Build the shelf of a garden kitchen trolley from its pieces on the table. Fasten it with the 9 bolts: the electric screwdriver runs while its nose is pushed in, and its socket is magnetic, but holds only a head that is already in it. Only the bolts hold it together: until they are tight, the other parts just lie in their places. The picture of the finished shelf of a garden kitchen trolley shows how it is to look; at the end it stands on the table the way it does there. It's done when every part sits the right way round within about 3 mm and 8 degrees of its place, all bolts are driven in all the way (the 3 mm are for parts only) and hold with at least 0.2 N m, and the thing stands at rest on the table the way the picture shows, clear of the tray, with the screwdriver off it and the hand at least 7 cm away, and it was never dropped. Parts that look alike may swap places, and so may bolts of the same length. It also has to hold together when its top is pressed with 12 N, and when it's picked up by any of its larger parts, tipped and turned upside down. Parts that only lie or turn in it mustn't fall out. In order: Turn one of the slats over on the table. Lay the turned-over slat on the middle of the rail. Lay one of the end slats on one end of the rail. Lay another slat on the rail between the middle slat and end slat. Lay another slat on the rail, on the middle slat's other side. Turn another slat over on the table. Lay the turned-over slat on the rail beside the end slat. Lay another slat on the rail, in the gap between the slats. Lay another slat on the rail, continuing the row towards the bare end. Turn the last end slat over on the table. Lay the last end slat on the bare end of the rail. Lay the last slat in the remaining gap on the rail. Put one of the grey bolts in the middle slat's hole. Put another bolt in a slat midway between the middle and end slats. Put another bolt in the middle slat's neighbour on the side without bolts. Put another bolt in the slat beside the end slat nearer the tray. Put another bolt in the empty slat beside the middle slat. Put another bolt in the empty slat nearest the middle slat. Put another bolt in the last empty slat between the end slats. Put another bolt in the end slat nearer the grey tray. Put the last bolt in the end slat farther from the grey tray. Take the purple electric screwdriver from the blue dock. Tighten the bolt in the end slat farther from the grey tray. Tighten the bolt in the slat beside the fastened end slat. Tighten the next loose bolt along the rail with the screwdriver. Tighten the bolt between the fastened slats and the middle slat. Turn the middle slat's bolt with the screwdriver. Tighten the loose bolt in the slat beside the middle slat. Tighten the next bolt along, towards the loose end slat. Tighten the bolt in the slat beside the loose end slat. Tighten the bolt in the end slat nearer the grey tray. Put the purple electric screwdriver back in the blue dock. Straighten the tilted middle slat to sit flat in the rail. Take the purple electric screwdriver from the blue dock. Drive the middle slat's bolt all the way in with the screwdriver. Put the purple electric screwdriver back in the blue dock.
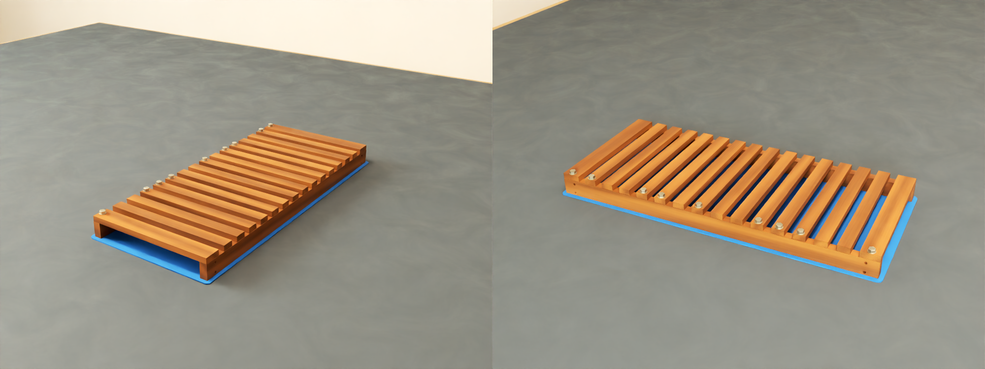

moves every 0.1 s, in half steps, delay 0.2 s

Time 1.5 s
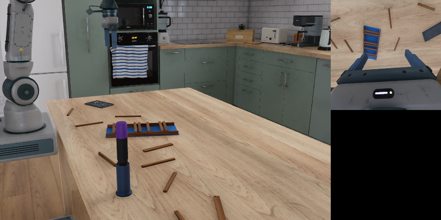C515 R439536651500600501461499592110e366478601

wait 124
R501502501
R503510506500502500500
R506524511500504500491
R510544521500506500500
R516562529500510500491
R521578536500512500500
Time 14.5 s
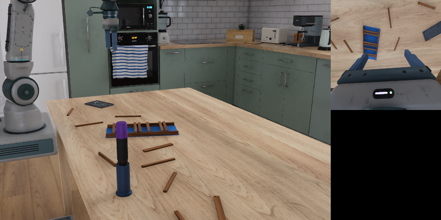C515 R440540653500600501462499593101e368479603

R522586540500514500492
R522590540500514500500
R522590540501514499491
R521590536501514499500
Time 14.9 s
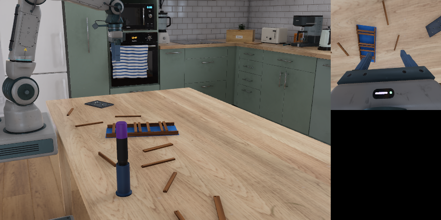C515 R444557661500600501471499596084e376481611

R521592536500512500493
R521594536500512500500
R521594536501512499492
R521592533501512499500
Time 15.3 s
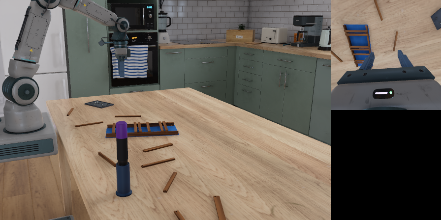C515 R449576669500600501480499598068e386486620

R519592532500512500493
R519592535500512500500
R518588533501512499493
R515580531501510499500
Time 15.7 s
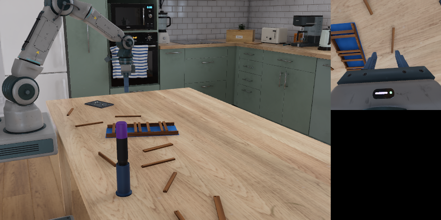C515 R453596676500600501490499599053e395494631

R511568524501508499500
R509546517
R507526510501502499500
R504512504500502500500
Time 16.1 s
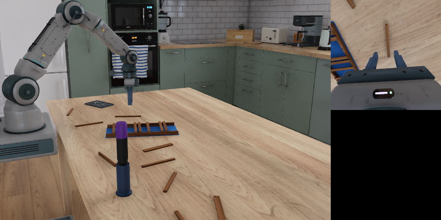C515 R456613682501600501496499600046e401502638

hold
hold
hold
hold
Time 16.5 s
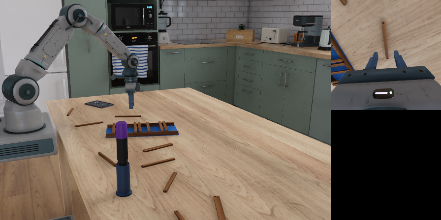C515 R457615683501600501497499600046e402503639

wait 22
R500500500500500500503
R496502499501500496500
R491504497501500493491
R483508498501500484500
R476512499501500473486
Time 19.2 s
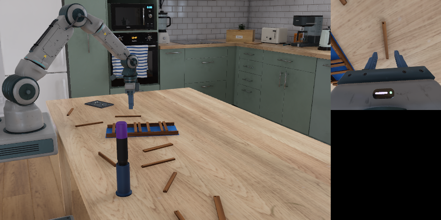C515 R456615683503600502497499600049e401502639

R469514501501498467500
R467516499501500465495
R465518499501500465500
R462518500501498465496
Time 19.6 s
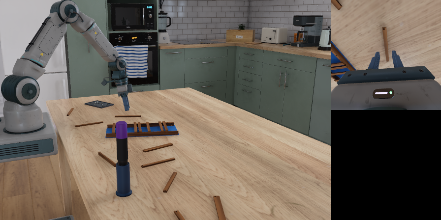C515 R450618683525597502497499600030e389498644

R462518500502498466500
R463518498502500466500
R470516499502500469500
R479514502501500476500
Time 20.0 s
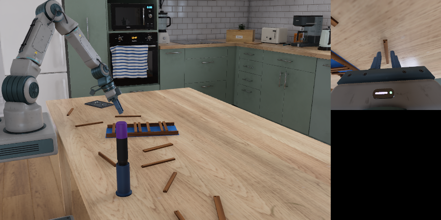C515 R442623682548588503496499600026e366502656

R490514499500500486500
R496514499500500494503
R500510500
R500508500500500500494
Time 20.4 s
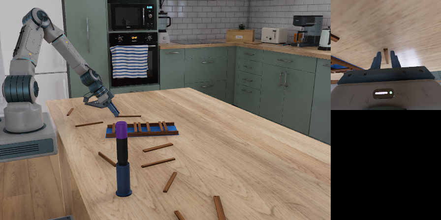C515 R439625683558582504495499600029e353509665

hold
hold
hold
hold
hold
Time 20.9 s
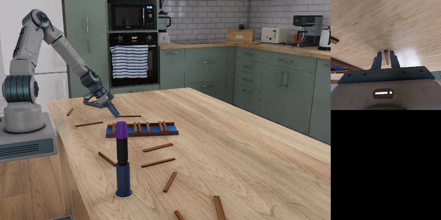C515 R439626682558581504496499600023e352510666

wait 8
R500500500
R501498501500500500487
hold
hold
hold
